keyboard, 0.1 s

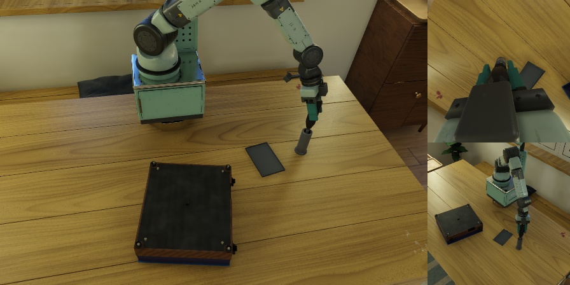R 390 772 876, 32 93 -18, -48 0 -88, 38. Camera 973, 3 73 68, 100 -5 0

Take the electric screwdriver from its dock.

> r23 x38
